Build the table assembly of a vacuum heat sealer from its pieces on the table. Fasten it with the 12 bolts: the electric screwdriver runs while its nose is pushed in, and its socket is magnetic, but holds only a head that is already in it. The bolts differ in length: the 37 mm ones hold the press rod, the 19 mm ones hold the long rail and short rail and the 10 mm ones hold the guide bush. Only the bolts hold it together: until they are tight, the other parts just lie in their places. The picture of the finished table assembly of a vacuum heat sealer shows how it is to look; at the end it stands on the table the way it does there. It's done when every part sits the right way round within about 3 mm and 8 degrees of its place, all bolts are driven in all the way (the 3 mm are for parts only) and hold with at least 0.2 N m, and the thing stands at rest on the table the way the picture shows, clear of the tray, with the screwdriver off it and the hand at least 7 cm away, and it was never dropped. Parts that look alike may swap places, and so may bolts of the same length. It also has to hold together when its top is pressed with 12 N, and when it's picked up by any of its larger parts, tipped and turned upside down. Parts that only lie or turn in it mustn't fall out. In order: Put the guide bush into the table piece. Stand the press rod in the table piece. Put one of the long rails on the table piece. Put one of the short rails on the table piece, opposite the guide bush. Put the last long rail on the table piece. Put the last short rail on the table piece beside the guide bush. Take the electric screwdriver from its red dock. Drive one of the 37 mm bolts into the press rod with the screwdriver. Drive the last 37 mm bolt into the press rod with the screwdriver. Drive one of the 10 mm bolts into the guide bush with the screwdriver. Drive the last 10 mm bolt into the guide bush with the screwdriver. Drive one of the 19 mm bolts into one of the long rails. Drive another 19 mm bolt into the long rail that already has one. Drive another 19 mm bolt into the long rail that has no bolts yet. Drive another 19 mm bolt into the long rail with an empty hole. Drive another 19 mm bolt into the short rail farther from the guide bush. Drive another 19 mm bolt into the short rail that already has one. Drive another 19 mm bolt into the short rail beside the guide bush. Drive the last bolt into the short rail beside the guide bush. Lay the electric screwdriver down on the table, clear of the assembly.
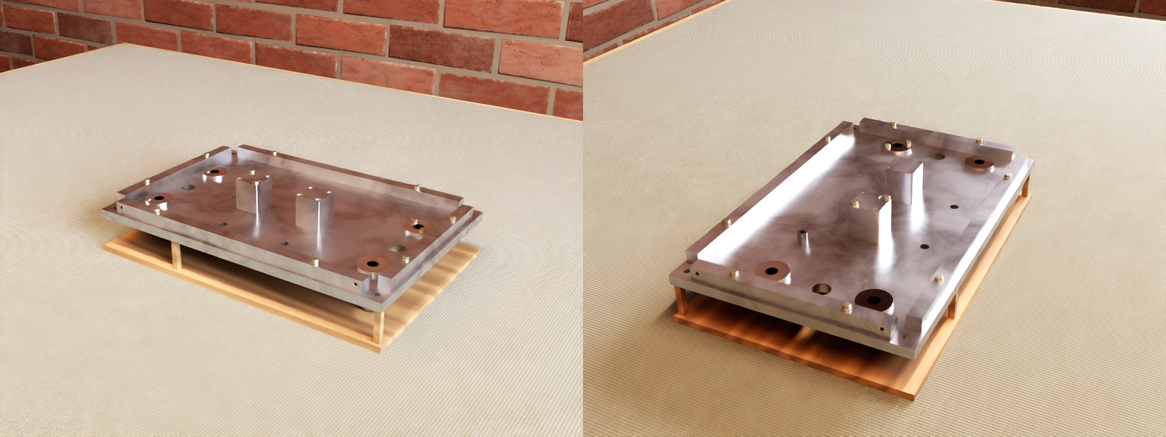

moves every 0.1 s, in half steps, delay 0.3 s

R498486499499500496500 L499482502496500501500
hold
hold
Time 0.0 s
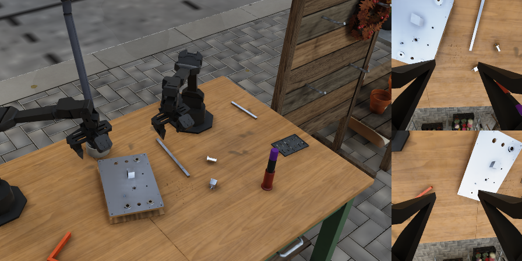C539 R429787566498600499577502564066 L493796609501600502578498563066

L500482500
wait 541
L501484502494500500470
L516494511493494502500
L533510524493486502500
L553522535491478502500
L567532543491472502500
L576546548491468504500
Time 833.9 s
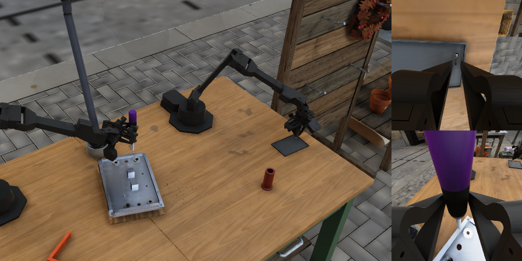C539 R456813641543543579589494455031 L640853690518598507580481557012

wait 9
R501478504 L508494502
R501484504 L507500504501502496500
R500486506 L507506504
R498488506 L505508505501500498500
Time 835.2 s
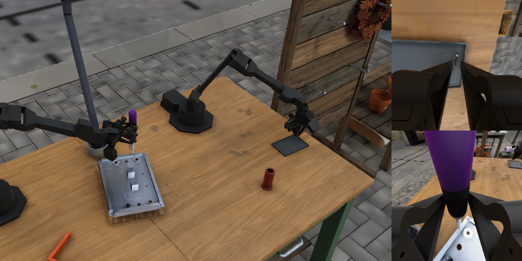C539 R455813641543543579589494455031 L640853690518598507580481557012

R498488506 L505506505
R498488506 L505502504
R501488504 L507500504
R501486502502500499500
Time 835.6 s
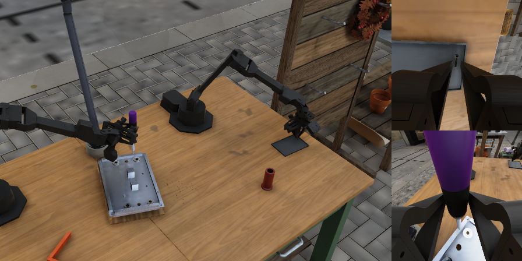C539 R455814641543543579589493455031 L640855691518598508581481556012

L505498505
L505498505
R501480502503500497500 L503498505499498498500
hold
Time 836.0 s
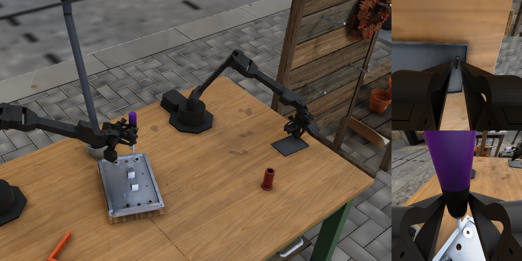C539 R455815641543543579589494455031 L640856691518598508581481556012

L503496505499498498488
hold
hold
hold
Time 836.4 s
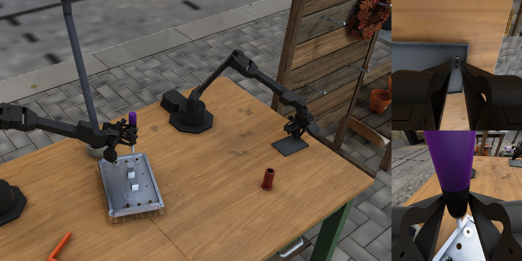C539 R455815641543544579589494455031 L640857690517598507581482556007

hold
hold
hold
hold
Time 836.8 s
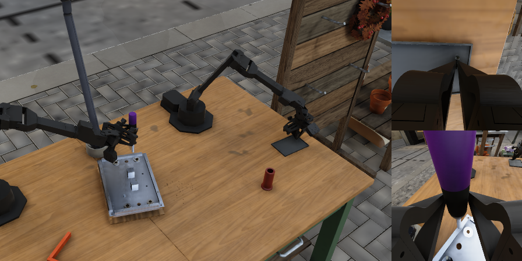C539 R455815641543544579589494455031 L640857690517598507581482556002

hold
hold
hold
hold
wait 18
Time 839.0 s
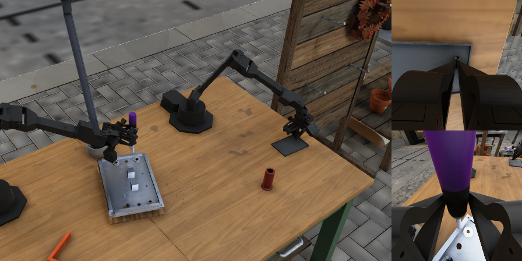C539 R455815641542544579589494455031 L640857690517598507581482556002

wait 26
R503478503 L506480508499496496500
R503482503 L500452500496494493500
R505486504505500495500 L487424488488490491500
R505488504 L468402475481486486500
R503492503 L451394460473480484500
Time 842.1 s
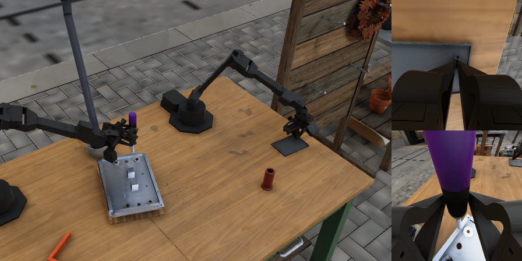C539 R455815641542544579589494455031 L640857690517598507581482556002

R501494502503500497500 L434408445469476485500
R500498500501500498500 L422428435464474488500
R500500500 L415442431461472491500
R498508499498498499500 L411450432458472495500
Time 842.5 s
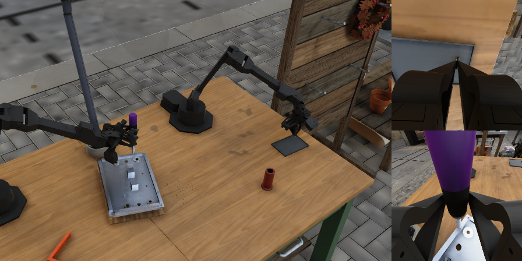C539 R456816641543543580589494455031 L635849688519598502576484563002

R496516499498498501500 L410452434457472499500
R496518499495498503500 L408456433456472502500
L407458437457474507500
R496516499 L403462438456476511500
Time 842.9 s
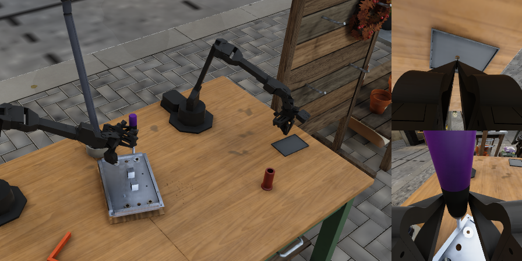C539 R455817641543543580589494456031 L622842679522597487566496575002

L400464440456478515500
R496514499498500501500 L399468439457480519500
R496516499 L397470437460482524500
L398470435461484529500
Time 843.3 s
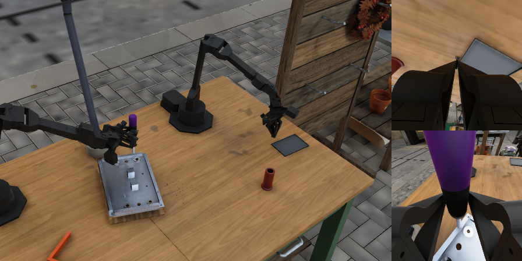C539 R455818641542543580590494456031 L607839670520593469554516583002

L398470435464486532500
R496518499 L397470437465490536500
L399470439469492539500
L401472438472494540500
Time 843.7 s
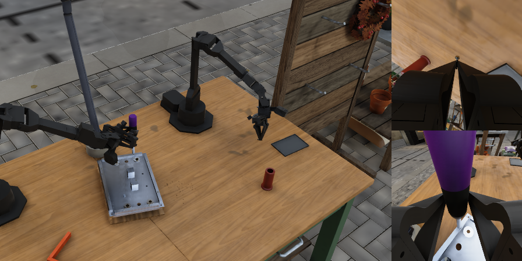C539 R455818641542543580590494456031 L591837661511587452541540582002

L402476434476496543500
L403480432479498546500
L404484434483500547500
L407488437486500550500
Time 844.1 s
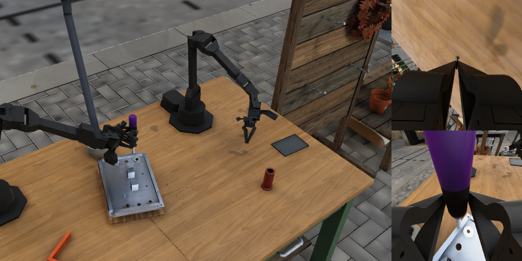C539 R455818641542543580590494456031 L575835652496579439526559576002

L409490440489502549500
L413486441491504549500
R494516498 L416480442495504548500
L419478440497504549500
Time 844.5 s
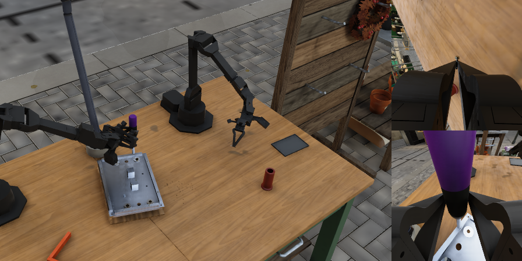C539 R455818641542543580590494456031 L559833641476569432507571570002

L422474437499506549500
L422474435501506548500
L422474435503508549500
R494516498 L419476439506508547500
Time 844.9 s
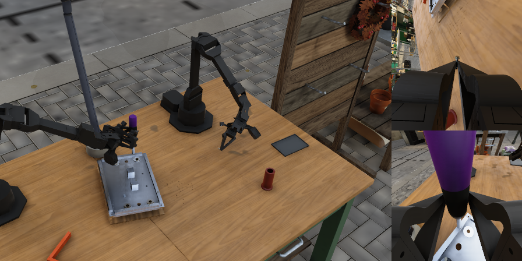C539 R455818641542543580590494456031 L545832633457559431488572569002

L418476442508508546500
R497516497 L418476444510508546500
L418474444513508545500
L420474445515508545500
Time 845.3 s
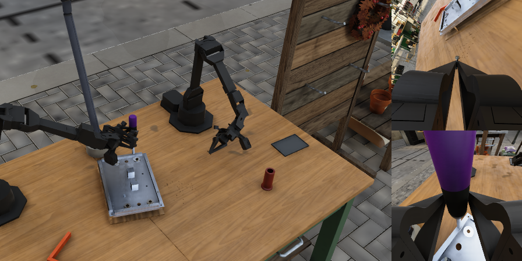C539 R455818641542543580589494456031 L534830625442549435474565572002

R497516497 L420474445517508544500
L422474445517510544500
R497518497 L422472445519510543500
L423472448519510543500
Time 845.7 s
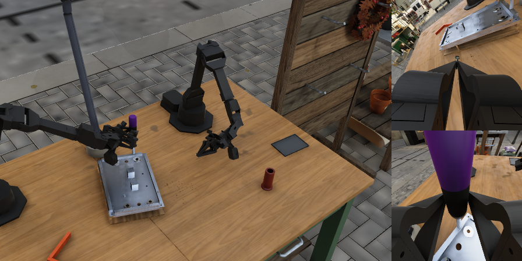C539 R455818641542543580590494456031 L521829618429538441462550578002

L422472452520510541500
L425472455519510538500
L431472456518508534500
R497518497 L442474461515508529500
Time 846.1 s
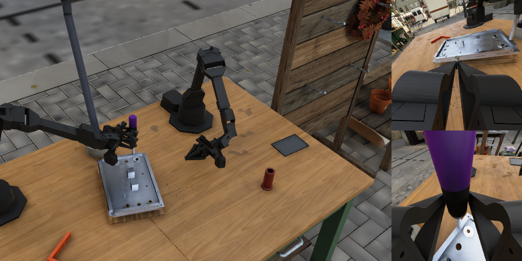C539 R455819641542543580590494456031 L509827610418527449456529585002

L455476467512506524500
L468478473508506517500
L479478478505504512500
L488480484
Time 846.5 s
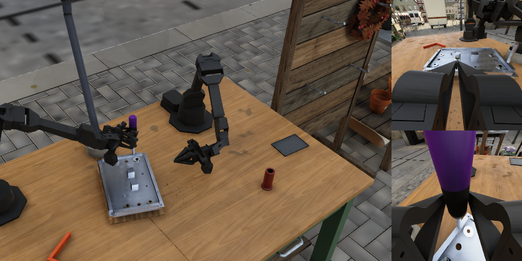C539 R455819641542543580590494456031 L498825604412517455456510590002

hold
R495516496
hold
hold
